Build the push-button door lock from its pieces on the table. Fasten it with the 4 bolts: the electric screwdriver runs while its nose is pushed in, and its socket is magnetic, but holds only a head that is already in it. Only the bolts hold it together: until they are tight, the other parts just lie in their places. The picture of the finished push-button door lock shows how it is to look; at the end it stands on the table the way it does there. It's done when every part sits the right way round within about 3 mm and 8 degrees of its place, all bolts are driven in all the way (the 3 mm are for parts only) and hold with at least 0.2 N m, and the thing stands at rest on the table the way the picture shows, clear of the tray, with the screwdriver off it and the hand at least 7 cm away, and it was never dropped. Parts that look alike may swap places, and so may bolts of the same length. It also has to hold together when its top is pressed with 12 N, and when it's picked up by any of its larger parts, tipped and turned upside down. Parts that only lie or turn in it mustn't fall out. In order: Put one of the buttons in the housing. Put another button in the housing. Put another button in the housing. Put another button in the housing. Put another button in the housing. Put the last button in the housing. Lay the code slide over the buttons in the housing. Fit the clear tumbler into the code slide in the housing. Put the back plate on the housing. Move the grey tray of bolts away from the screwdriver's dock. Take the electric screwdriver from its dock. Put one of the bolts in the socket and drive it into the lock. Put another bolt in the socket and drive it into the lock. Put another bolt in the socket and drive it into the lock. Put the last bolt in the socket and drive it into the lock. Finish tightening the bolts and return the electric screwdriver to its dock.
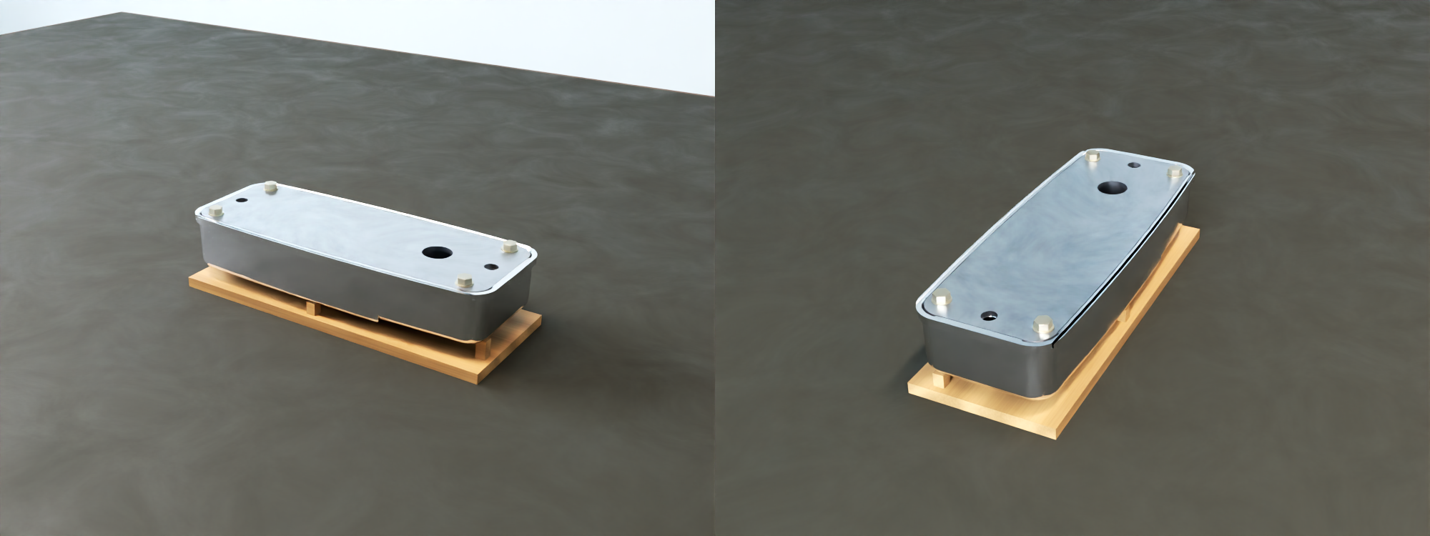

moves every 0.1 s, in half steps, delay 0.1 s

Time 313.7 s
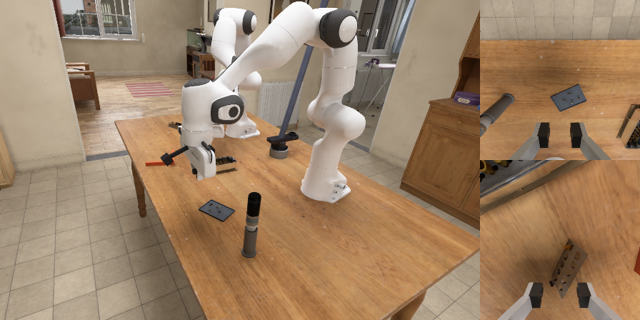C527 R465642564500600500400500497040e495500623 L475612434499600500450500587024e566501481

R491508516502542501500
R496504509500524500500
R498502504500508500500
hold
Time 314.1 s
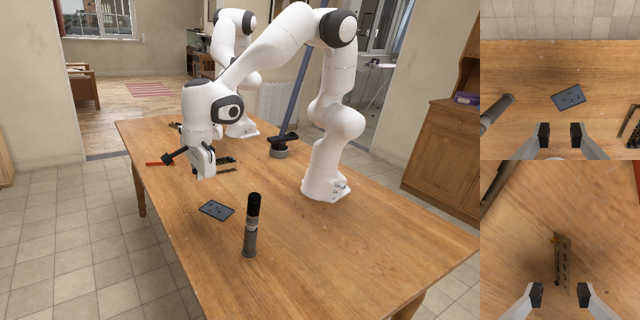C527 R463644567500600500404500529040e494500622 L475612434499600500450500587024e566501481

hold
hold
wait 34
R501500498500500500487
R504506495e507504488
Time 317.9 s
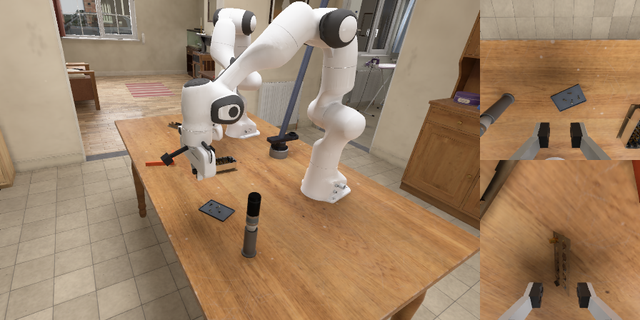C527 R463644567500600500404500529040e494500622 L475612434499600500450500587024e566501481

R508510490500498500470
R509514489500496500500
R510518487500498500477
R508522490500498500500
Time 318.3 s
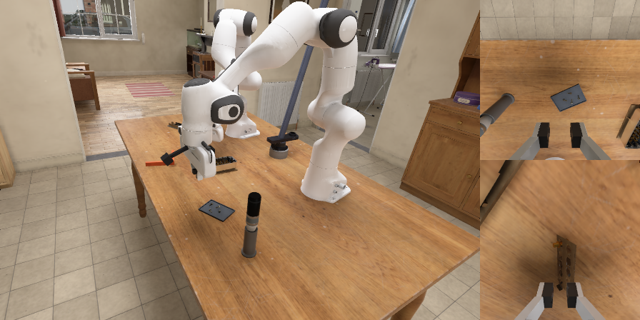C527 R464645565500600500404500528009e495501619 L475612434499600500450500587024e566501481

R503520493
R499516497
R496512500
R493506501
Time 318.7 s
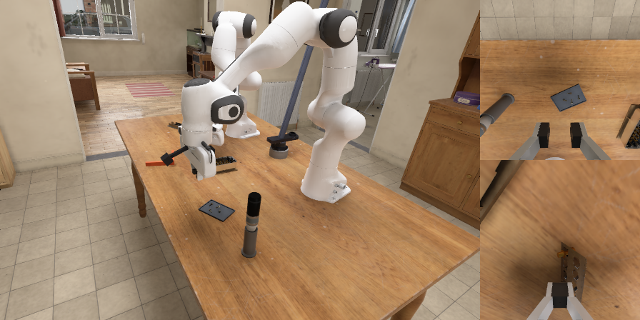C527 R465649564500600500404500527000e494504614 L475612434499600500450500587024e566501481

R490502502
R490500502
R490500502
R490498502
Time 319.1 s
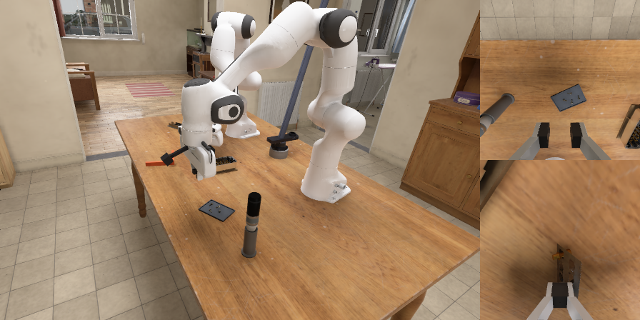C527 R463651564500600500404500527000e493504613 L475612434499600500450500587024e566501481

R490498502
R490500504
R490500504500500500514
R491494507500500500509
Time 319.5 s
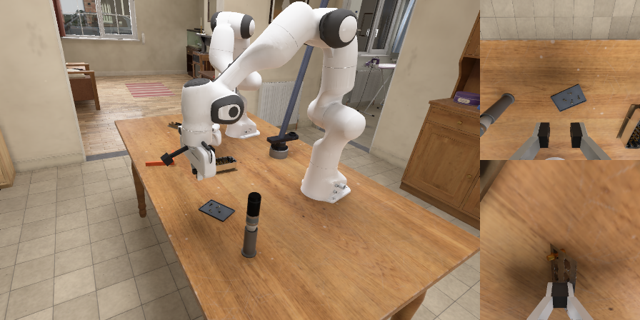C527 R461650565500600500404500527000e492504613 L475612434499600500450500587024e566501481

R490486509500500500526
R491478511
R491474511500500500532
R493474512
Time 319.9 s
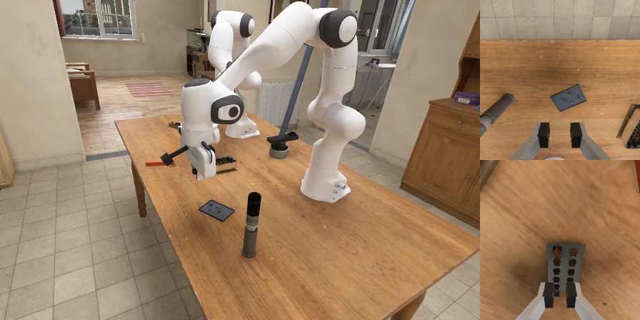C527 R459648567500600500404500527021e492503617 L475612434499600500450500587024e566501481

R494478510
R496488505
hold
R500500500
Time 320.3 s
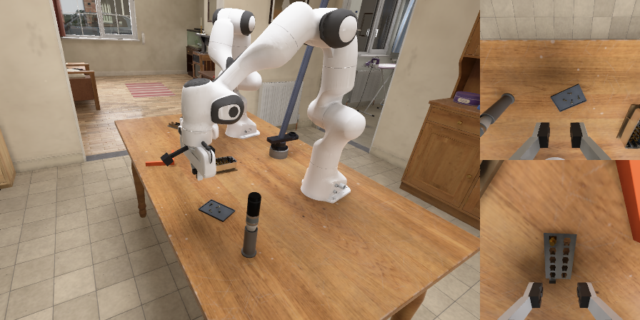C527 R458643568500600500404500527040e493500622 L475612434499600500450500587024e566501481

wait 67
R500500500500500500493
R499506491499502502500
R501514477497502503485
R502520468495504502500
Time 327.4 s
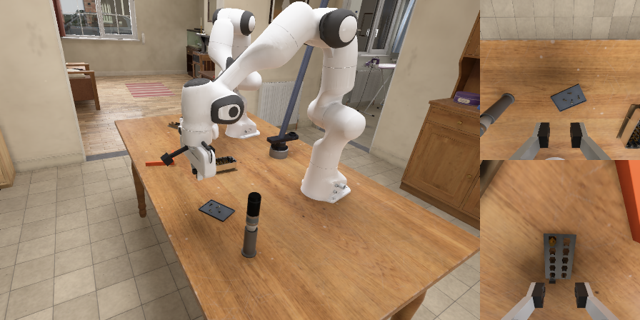C527 R457644568500600500404500527033e493500621 L475612434499600500450500587024e566501481

R501522466493504501495
R500524470493504501500
R500524474495504502500
R501526483
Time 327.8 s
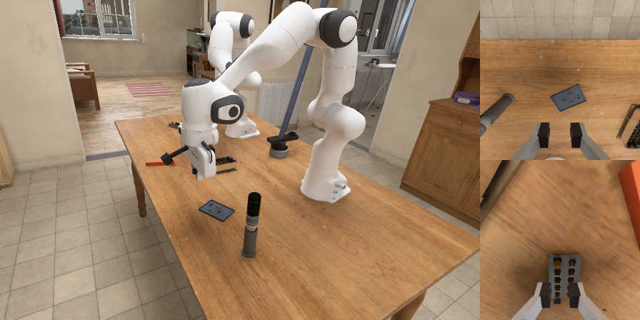C527 R458648561498600495405500530020e491504614 L475612434499600500450500587024e566501481

R499528491
R498522499
R498508499498500499500
R500500500
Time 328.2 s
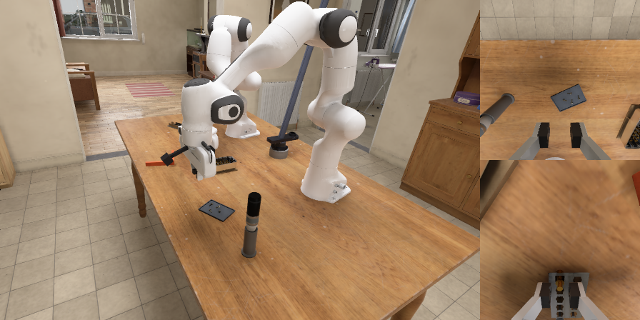C527 R458654559498600495405500531020e489508608 L475612434499600500450500587024e566501481

hold
hold
R500500500500500500480e492500503
hold
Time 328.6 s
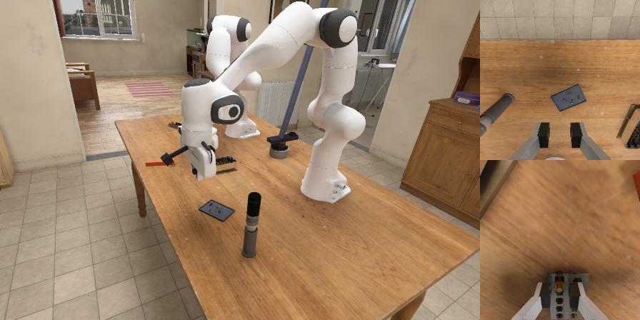C527 R458654559498600494405500531020e488508608 L475612434499600500450500587024e566501481

hold
hold
hold
hold
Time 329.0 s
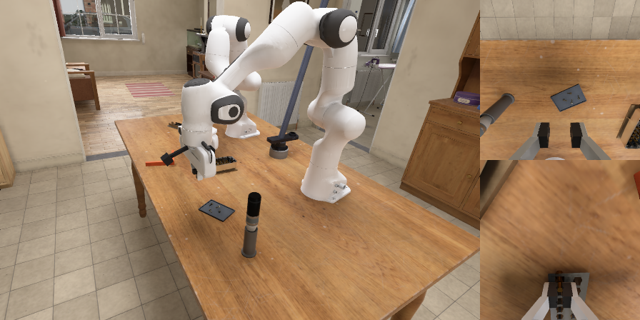C527 R458654559498600494405500531005e487508609 L475612434499600500450500587024e566501481

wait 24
L500500500500500500505
R500488500 L495500517508500506500
R498472499498500499500 L490500539521500513504
R493450495494502498500 L485500563533500520500
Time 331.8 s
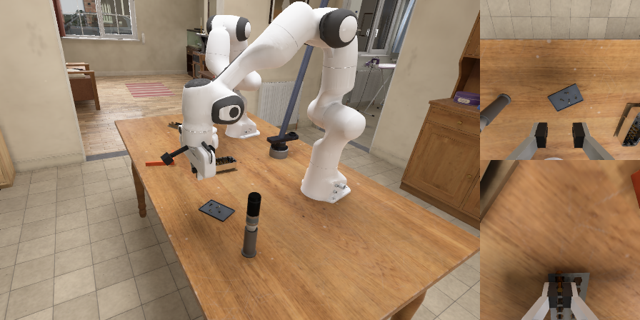C527 R458652559498600494405500531005e488508609 L474612437497600505450494587029e566500482

R491436490492506494500 L481500581542500524500
R483422478485508489500 L477502597548500526500
R477416467481510483500 L478504606551500528505
R470412457476514479500 L476502609550500530500
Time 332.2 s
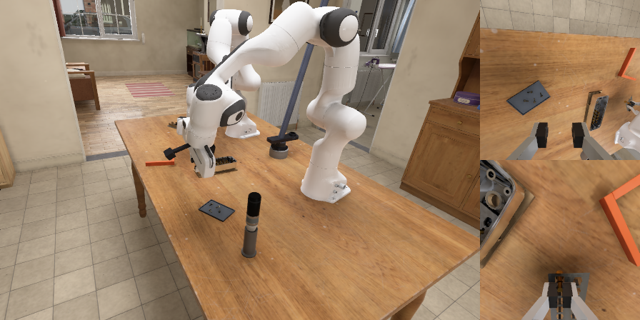C527 R455638555503599485407508535005e490501621 L470612455479592534455460580028e567500483

R464414450472516478500 L479500608552500530507
R458420444468518472500 L476498609555500529500
R455426436463520465500 L474500604557500530500
R455436431459522459500 L471498601558500533500
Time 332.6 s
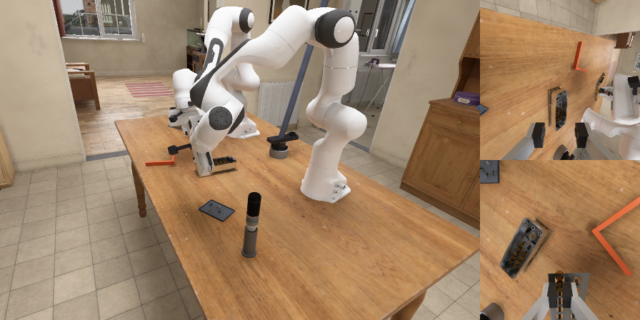C527 R447621544518591463415533542005e492498629 L465612478462566565468425557035e566500483

R458446430456522456500 L471496596560500534500
R461458432454522448500 L471494590558500533500
R467468434454520444500 L474494578554500531504
R476482442455516442500 L476496564546500526500
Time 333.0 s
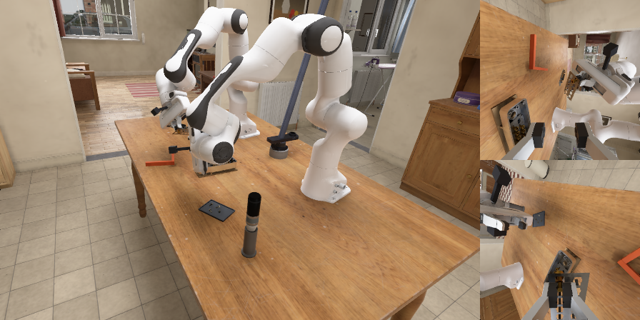C527 R439610530537565433441571537005e485500627 L458611498451524584489403521035e557505478

R482490449456514440500 L477498551534498518500
R490496457457510441500e435544464 L480498537520500510497
R498500462461508447500 L485500526509500504500
R508502466470504457500 L492500514
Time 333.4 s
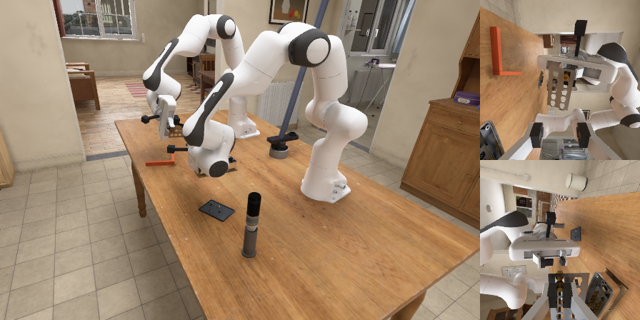C527 R436607519549523416479597514005e472508620 L454611508450501586501400501037e549512473

R511502468479502467500 L497500507
R514502471487502479500
R514504476
R509502484499500497500
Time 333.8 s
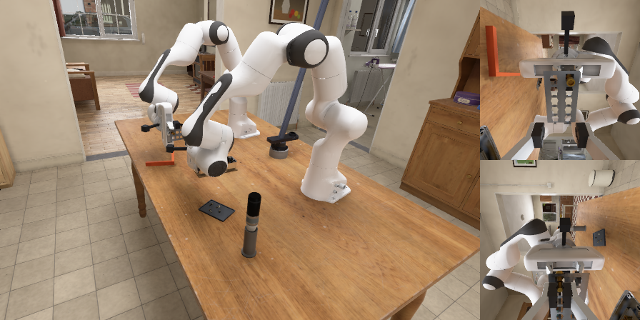C527 R438607512550501413499600501005e464515616 L453611509449500586500400500036e548513474

hold
hold
hold
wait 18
L492498508498500499500
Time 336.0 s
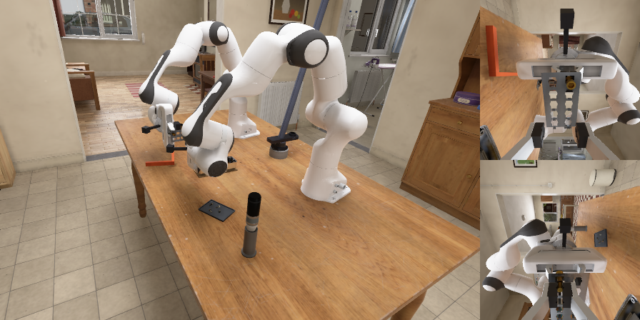C527 R439608511550501413500600501005e464516615 L453611509449500586500400500036e548513474

L488498514497500497500
L488496519497500497500
L489498517
L489498515
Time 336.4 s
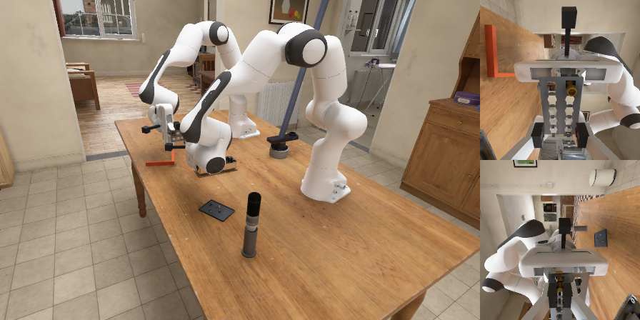C527 R439607511550501413500600501005e464516615 L451610512449503586498400502036e547513475

L492498514500498500500
hold
L498500504
hold
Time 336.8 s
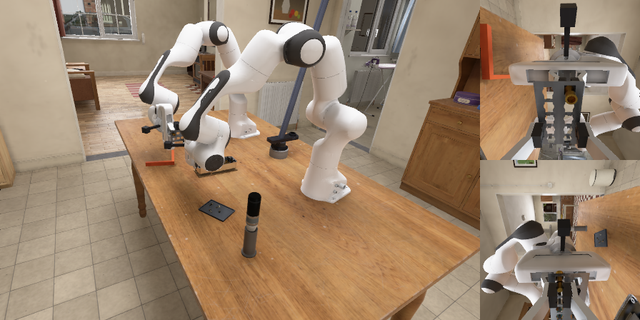C527 R439607511550501413500600501005e464516615 L449610514449503586498400502036e547513476

hold
L500500500500500500464
hold
hold
hold
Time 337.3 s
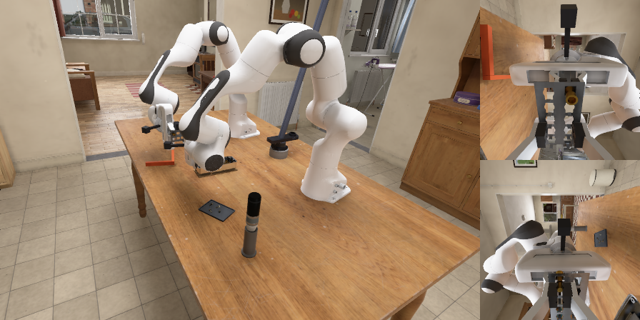C527 R439607511550501413500600501005e464516615 L449610514449503586498400502026e547513476

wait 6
R500500500500500500514
R500500500500500500510
hold
hold
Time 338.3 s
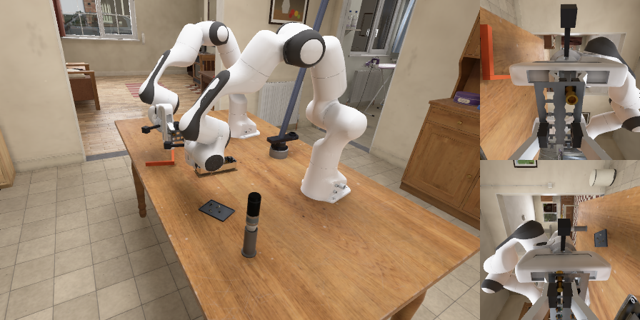C527 R439607511550501413500600501006e464516615 L449610514449503586498400502025e547513476

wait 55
L503500499
R496498509 L506500492498500499500
R489498521504500500506 L511498483496500498500
R483492536513500499500 L517500475490500494500
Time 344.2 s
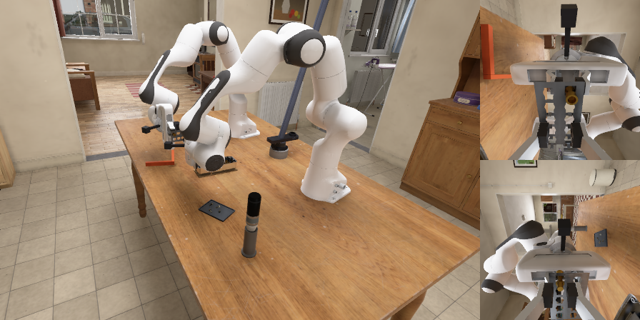C527 R439607512550501413500600501015e464515615 L450610514449503586498400502025e547512476

R482484549524502499516 L524504469480500490500
R478474562535504499500 L531512472468502482500
R476466574544504499509 L536520480457502478500
R478464584548504498500 L544528492449502472500
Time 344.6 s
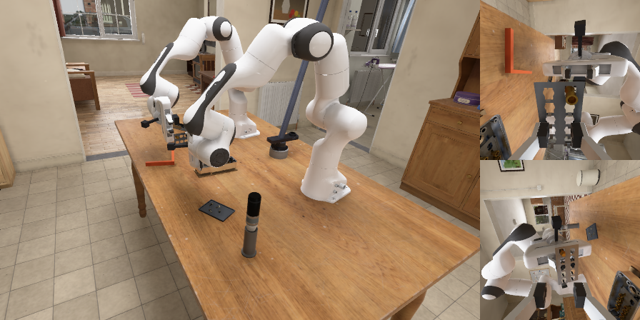C527 R435604522548514414501599517031e469509621 L455611507450519584490402516025e553508479

R481466592548506498508 L553536503443502470500
R485474598546508500500 L559542514440502468500
R486480600540508502507 L562548524440502468500
R487490603539508501500 L566554530440502468500
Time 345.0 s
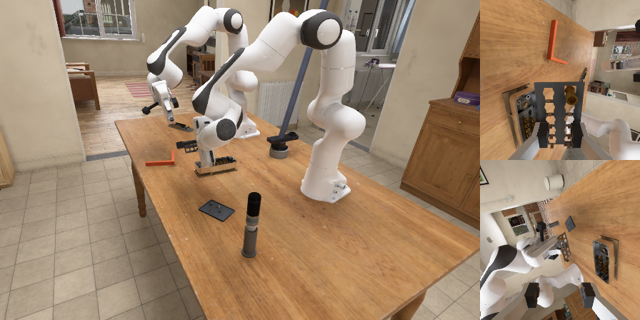C527 R431597541544542421505587549048e483499634 L466619507459559570471419552025e562501488

R487498603536508502506 L569556531442502467500
R487504592532508502500 L564550529447502471500
R490506580525508502500 L554544527454502476500
R493510575523508501506 L550540525457502478500e496502531
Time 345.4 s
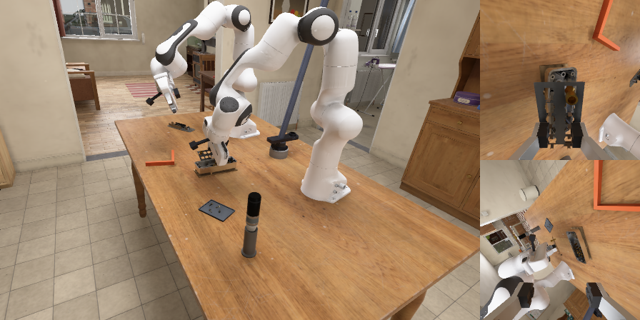C527 R428596562539562431508572569061e493495644 L480629513478589539457455578025e565499496

R493512575523508501500 L548538524461502479500
R491516574523508501500 L546534524463504480500e499504534
R487520577523508503506 L546530519466504482500
R483528586526510504500 L541524515470504483500
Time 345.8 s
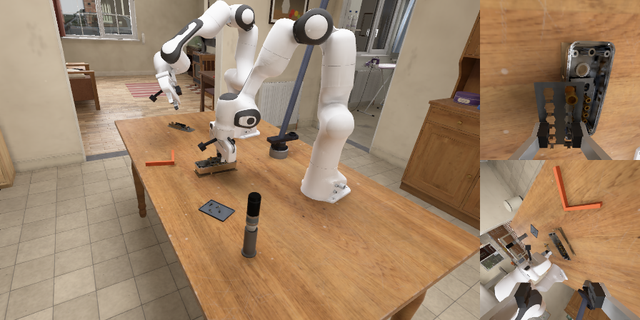C527 R426598576534571439512561578067e499494649 L488636517492599514453483587025e564500503

R474534593529512503505 L532518507478502486500
R466538592527512503500 L516508504488500493500
R461542588526512504500 L504502502
R464544587526512506500
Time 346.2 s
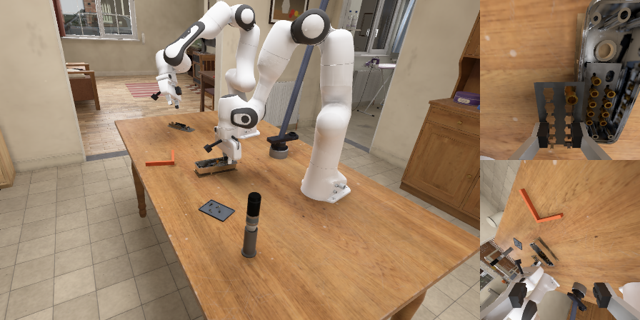C527 R421605597527583452518545588078e500494651 L496641520503600494454506589025e564501506

R465544589526514506500
R466546592524514506500
R467546590523512507500
R472548588523512507500
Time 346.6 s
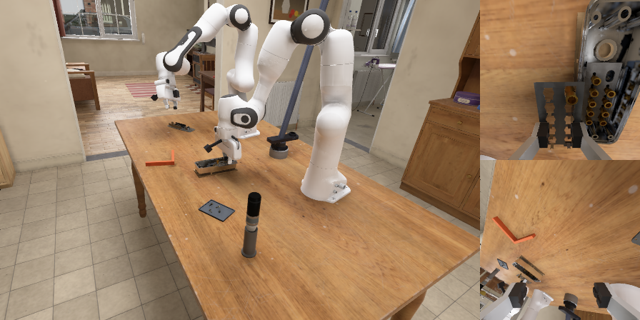C527 R414613613521591464525531592078e496494651 L496641520503600494454506589025e564501506

R478548588523514507500
R490550591523514507500
R501550591522514509500
R510546591522514509500
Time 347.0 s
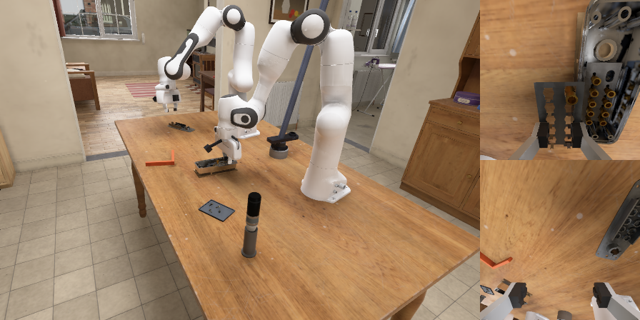C527 R409624635513597479533516593078e489495651 L496641520503600494454506589025e564501506

R519544588522514509500
R525542584521514511500
R528538574518512510500
R526530563516510509500
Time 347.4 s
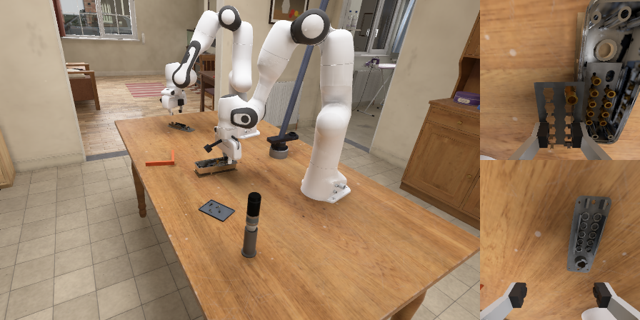C527 R412633653504600492542505591078e486496652 L496641520503600494454506589025e564501506

R517520542511508505500
R509510521506504502500
hold
R500500500
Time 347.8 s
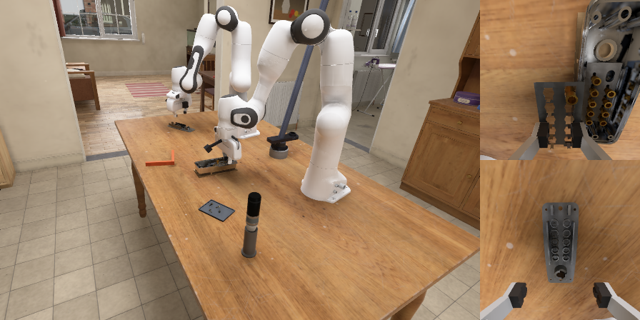C527 R416638663500600500547500588078e484496654 L496641520503600494454506589025e564501506

hold
hold
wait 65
L499500502
L490500518496502498500
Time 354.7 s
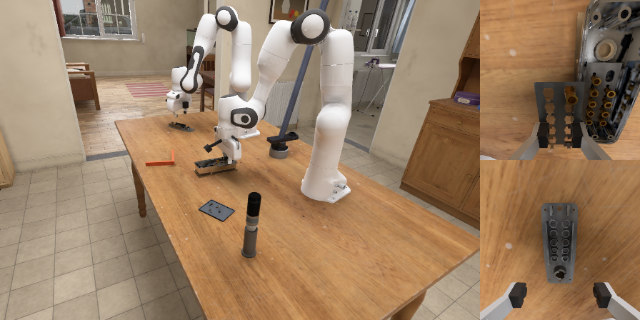C527 R416638663500600500547500588078e484496654 L496641520503600494454506589025e564501506

L480502533494502498500
L476504542495502496500
L477504540495500496500
L480508537
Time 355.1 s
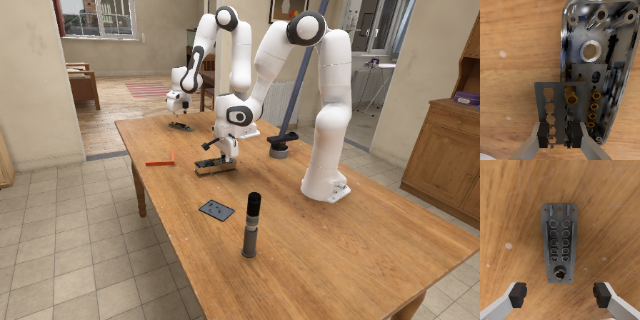C527 R416638663500600500547500588078e484496654 L493642525505600491455510589025e561502509

L483512530498502499500
L490516518
L494518510
L498518506
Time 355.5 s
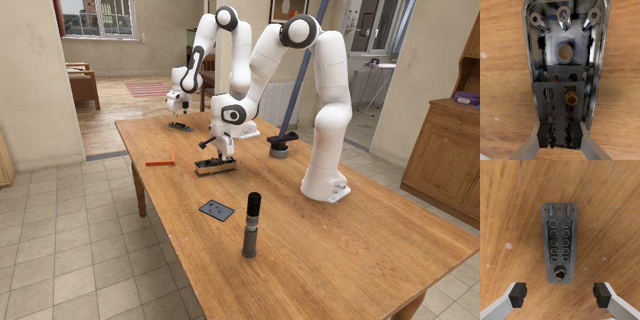C527 R416638663500600500547500588078e484496654 L489644532507599489456513589025e557505513

L498518504
hold
hold
hold
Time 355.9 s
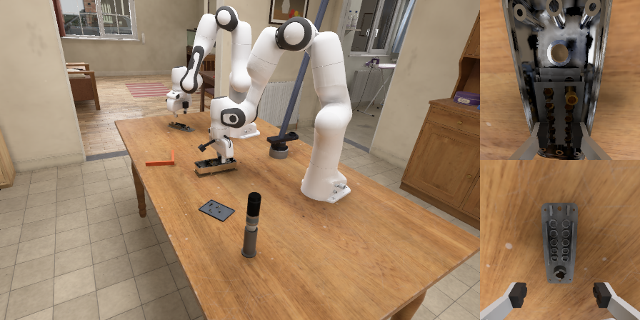C527 R416638663500600500547500588078e484496654 L489648533506599489456512589025e554507515

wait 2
L500502500
hold
L500504500
L500504500
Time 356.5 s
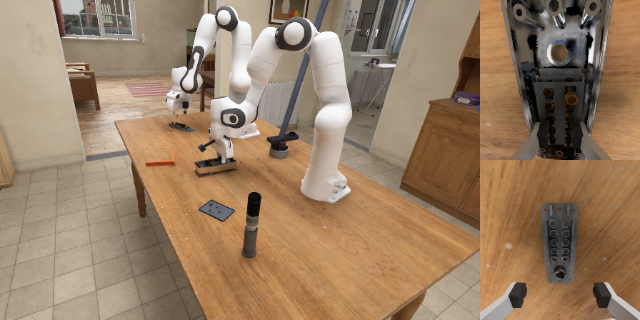C527 R416638663500600500547500588078e484496654 L489648533506599490456512589025e554507515

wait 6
L501502498
L502504496
hold
L502502496
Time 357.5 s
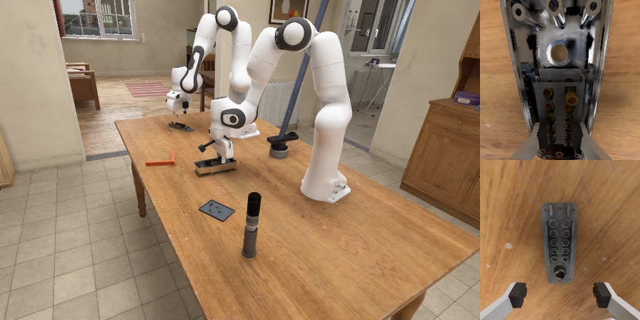C527 R416638663500600500547500588078e484496654 L489648533506599490456512589025e554507515

hold
L502504496
L502504494
hold
hold
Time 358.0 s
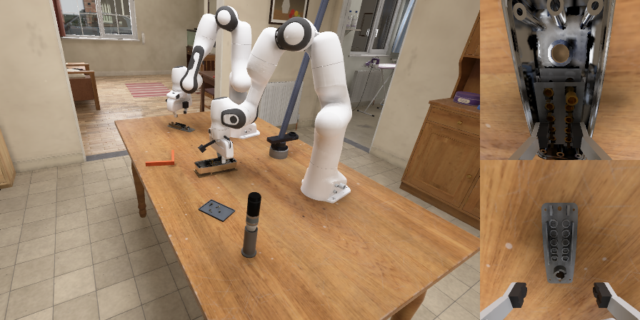C527 R416638663500600500547500588078e484496654 L489648532506599490456512589025e554507515

L502502494
L502504494
hold
L502504496
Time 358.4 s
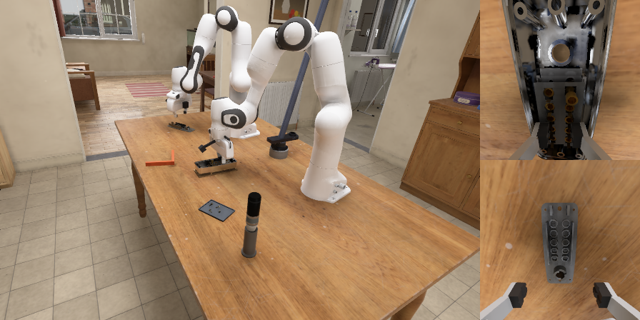C527 R416638663500600500547500588078e484496654 L489648532506599490456512589025e554507515

hold
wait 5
L502502496501500503500
L502504496505500504500
L501504498
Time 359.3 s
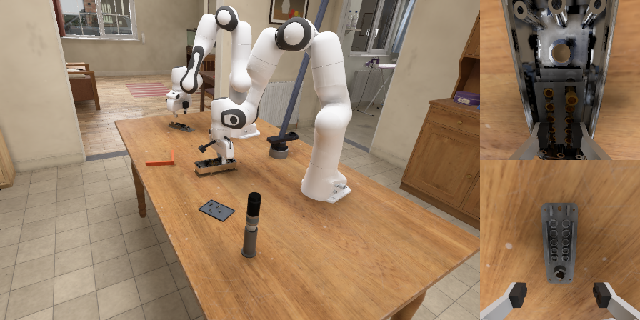C527 R416638663500600500547500588078e484496654 L489648532505599490456511589025e554507515

hold
L500502500
hold
L500504500
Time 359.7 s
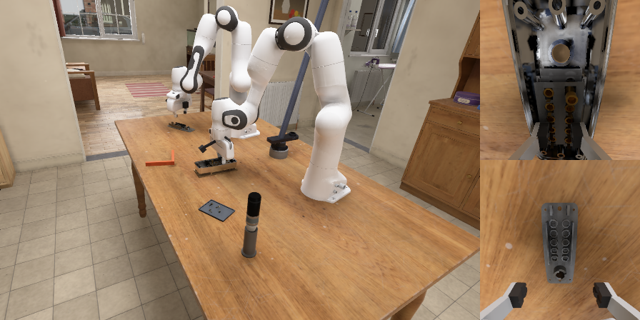C527 R416638663500600500547500588078e484496654 L489648532504600492456509589025e554507514

L500504500502500501500
L499502497
L500502496
hold
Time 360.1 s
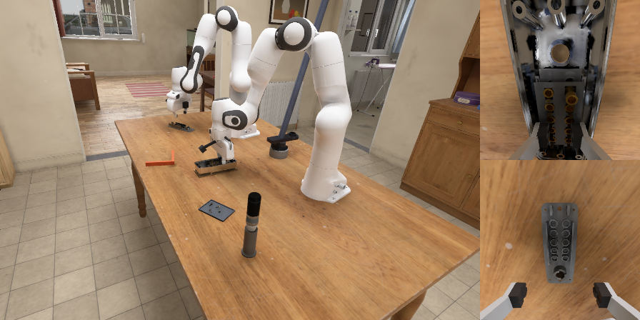C527 R416638663500600500547500588078e484496654 L489648532504600492456509589025e554507514

hold
L500502494
L500504494
L502504494
